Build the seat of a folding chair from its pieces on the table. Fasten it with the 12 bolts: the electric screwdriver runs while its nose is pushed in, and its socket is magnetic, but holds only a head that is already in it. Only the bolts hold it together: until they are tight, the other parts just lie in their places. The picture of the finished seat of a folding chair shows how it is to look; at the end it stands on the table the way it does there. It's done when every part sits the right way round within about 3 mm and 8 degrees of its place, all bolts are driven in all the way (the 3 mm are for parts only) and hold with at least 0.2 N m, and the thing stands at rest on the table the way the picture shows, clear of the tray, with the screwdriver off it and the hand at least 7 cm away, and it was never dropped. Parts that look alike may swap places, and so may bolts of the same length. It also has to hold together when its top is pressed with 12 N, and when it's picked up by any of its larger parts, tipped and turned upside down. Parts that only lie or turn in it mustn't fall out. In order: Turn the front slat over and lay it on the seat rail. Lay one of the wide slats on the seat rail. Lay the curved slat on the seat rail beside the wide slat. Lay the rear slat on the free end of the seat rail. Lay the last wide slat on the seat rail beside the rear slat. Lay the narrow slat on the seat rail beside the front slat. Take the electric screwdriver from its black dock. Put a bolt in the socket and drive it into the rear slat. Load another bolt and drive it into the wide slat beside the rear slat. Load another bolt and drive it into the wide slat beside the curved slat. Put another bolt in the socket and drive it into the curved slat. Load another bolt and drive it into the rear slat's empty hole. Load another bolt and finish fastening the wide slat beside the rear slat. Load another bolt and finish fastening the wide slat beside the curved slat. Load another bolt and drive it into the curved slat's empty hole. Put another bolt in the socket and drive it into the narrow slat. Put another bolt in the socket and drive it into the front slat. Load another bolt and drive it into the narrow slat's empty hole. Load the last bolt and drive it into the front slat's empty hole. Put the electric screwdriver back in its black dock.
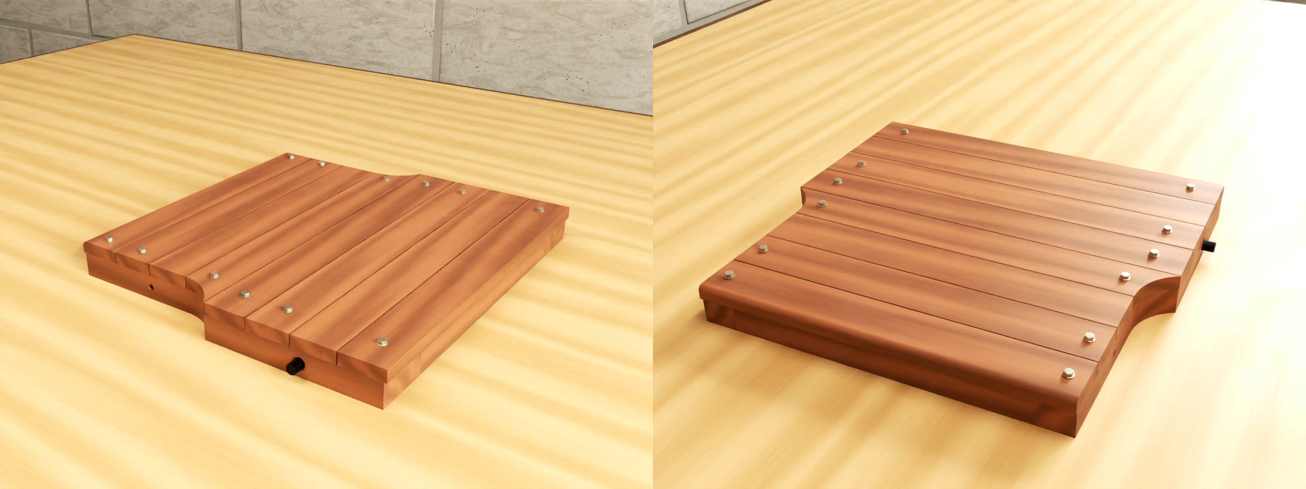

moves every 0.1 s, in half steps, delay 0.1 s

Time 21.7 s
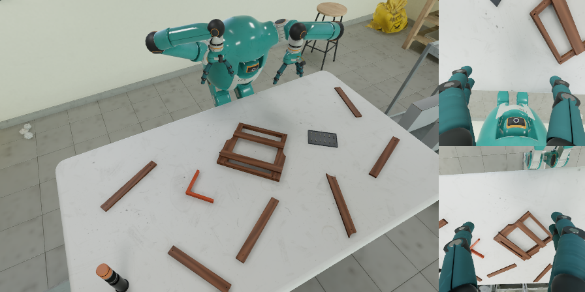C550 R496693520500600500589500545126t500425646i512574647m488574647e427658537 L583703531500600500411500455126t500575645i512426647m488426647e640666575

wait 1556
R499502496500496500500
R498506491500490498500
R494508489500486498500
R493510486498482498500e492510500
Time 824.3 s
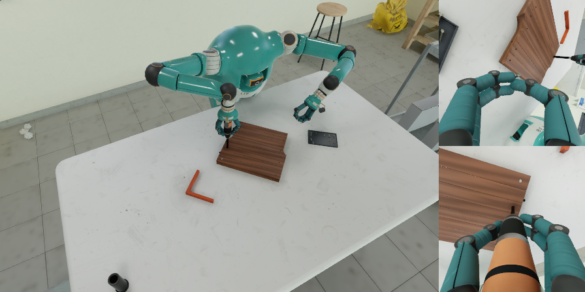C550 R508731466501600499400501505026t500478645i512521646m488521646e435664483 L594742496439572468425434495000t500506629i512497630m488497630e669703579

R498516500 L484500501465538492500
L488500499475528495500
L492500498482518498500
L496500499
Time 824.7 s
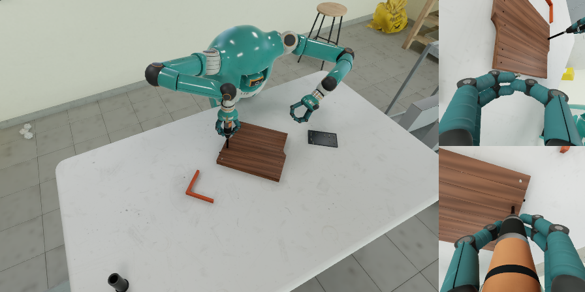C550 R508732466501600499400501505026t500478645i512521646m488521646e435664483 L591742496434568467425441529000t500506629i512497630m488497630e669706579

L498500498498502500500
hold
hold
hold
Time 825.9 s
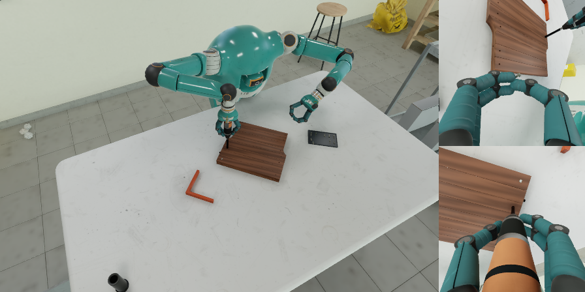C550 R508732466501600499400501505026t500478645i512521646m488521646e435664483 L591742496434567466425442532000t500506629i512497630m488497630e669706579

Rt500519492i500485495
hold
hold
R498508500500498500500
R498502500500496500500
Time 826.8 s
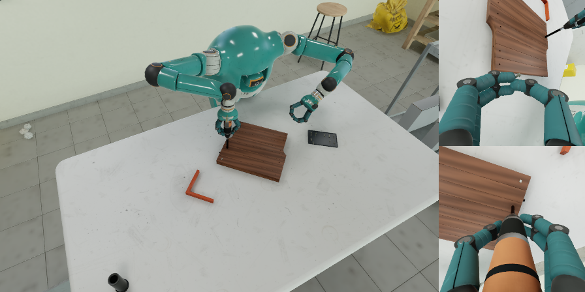C550 R508731466501600500400501503026t500478645i512521646m488521646e434664483 L591742496434567467425442532000t500506629i512497630m488497630e669706579

R500488500
hold
Rt500518493i500486496
hold
hold
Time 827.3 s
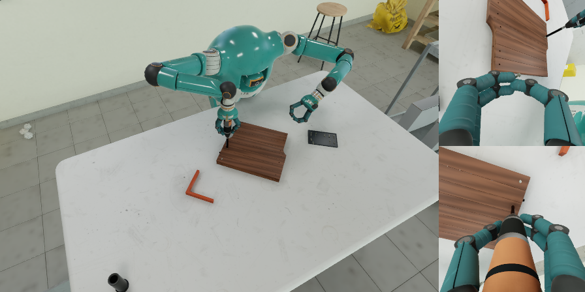C550 R508729466501600499400501503026t500478645i512521646m488521646e434663483 L591742496434567467425442532000t500506629i512497630m488497630e669706579

hold
Rt500517493m500488496
Ri500487495
hold
Rm500489496
Ri500487496
hold
Rm500488496
hold
hold
hold
hold
Rm500489496
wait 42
R500496502
R500492502
R502484502
R502474500
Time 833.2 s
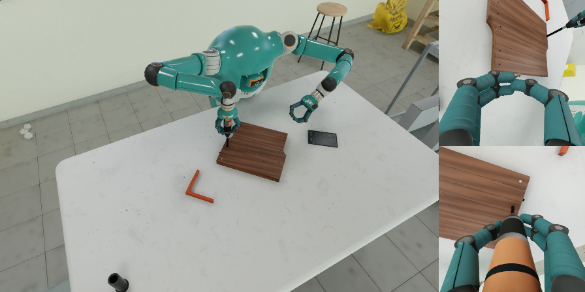C550 R508728466501600499400501503026t500478645i512521646m488521646e434663484 L591742496434567467425442532000t500506629i512497630m488497630e669706579

R506462499500500498500
R518452504503502495500
R529446508506504491500
R546446512510506484500
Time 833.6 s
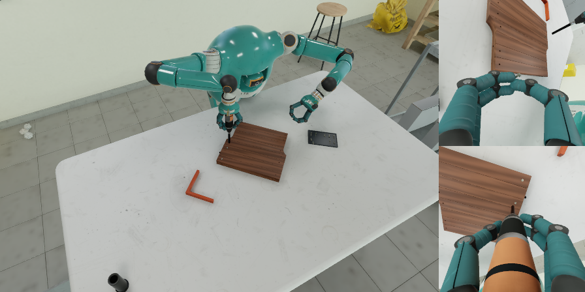C550 R511719467505600502400505505026t500478645i512521646m488521646e435661483 L591742496434567467425442532000t500506629i512497630m488497630e669706579

R564450516513508478500
R580454519516508475500e527482487
R588458519517510471500
R589460521517510469500
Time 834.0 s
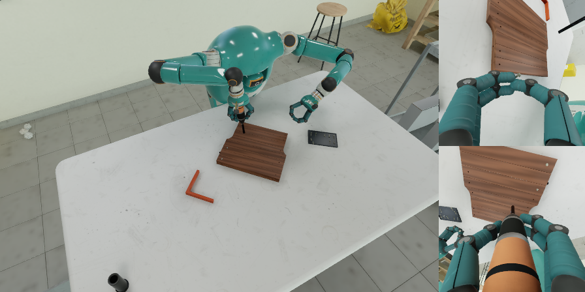C550 R528709471524596511403522512026t500478645i512521646m488521646e441658481 L591742496434567467425442532000t500506629i512497630m488497630e669707579

R589462523519510469500
R589468523520510472500
R589474521521510470500e532494482
R582478518518508471500
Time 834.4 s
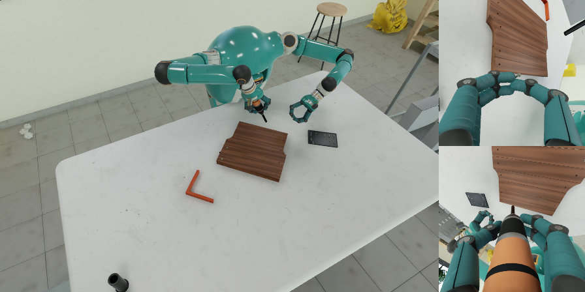C550 R548702476545586522411540524026t500478645i512521646m488521646e448657477 L591742496434567467425442532000t500506629i512497630m488497630e669707579

R568480515515508477500
R549486511514506483500
R533488507509504488500
R516494503
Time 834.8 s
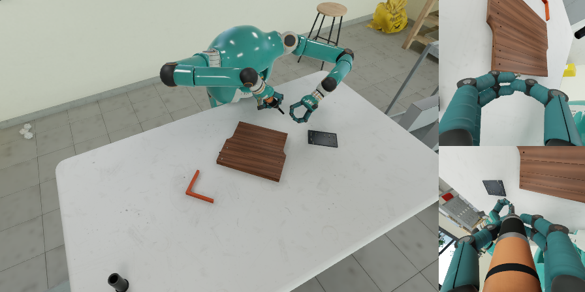C550 R560699479557577528419549532026t500478645i512521646m488521646e453657474 L591742496434567467425442532000t500506629i512497630m488497630e669707579

hold
hold
hold
hold
hold
hold
hold
hold
hold
Ri500486495
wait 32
Rt500516494
hold
hold
hold
Rm500489497
hold
hold
hold
hold
hold
Ri500487495
hold
hold
hold
hold
hold
hold
hold
hold
hold
hold
hold
hold
hold
hold
hold
hold
hold
R502500502
R507506506497496497500
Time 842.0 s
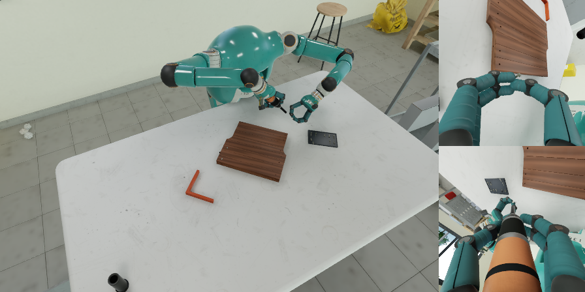C550 R561699479558577528419549532026t500478645i512521646m488521646e453658474 L591742496434567467425442532000t500506629i512497630m488497630e669707579

R512516509493490496500
R524530513487480495500
R535542518481474492500
R539548521482474490500
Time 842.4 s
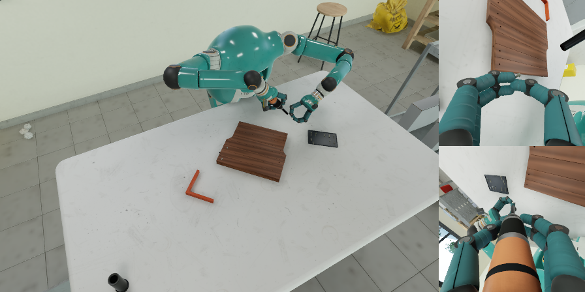C550 R565704481557577529418554520026t500478645i512521646m488521646e456659472 L591742496434567467425442532000t500506629i512497630m488497630e669706579

R533544519483476492500
R523534515487484495500m500489496e527504489
R516522510493492496500
R509510506i500486495
